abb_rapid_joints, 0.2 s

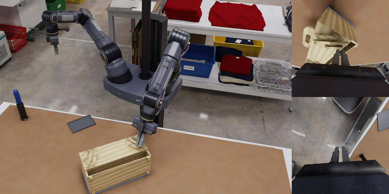R joints 120 48 128 102 -59 109 44, 232 -489 312, 0 0 -100, 71 71 0, 10. L joints -3 28 -13 101 -15 22 -8, 562 274 183, 46 -5 -89, 15 99 2, 6. Torso joints 508. Base. Camera 1377 706 1186, -71 -35 -62, -46 89 2
T_ROB_R: MoveAbsJ [119.7,48.3,127.7,101.9,-59.3,108.7,44.2], vmax, fine, tool0;
T_ROB_R: g_MoveTo 9.6;
T_ROB_L: MoveAbsJ [-2.9,28.0,-13.2,101.1,-15.0,22.3,-8.5], vmax, fine, tool0;
T_ROB_L: g_MoveTo 6.1;
Set_torso [507.6];
Set_base [0.0,0.0,0.0];

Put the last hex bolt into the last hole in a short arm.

T_ROB_L: MoveAbsJ [-2.6,28.7,-13.1,101.2,-15.0,21.5,-8.6], vmax, fine, tool0;
T_ROB_L: g_MoveTo 0.1;
Set_base [0.0,0.1,0.0];
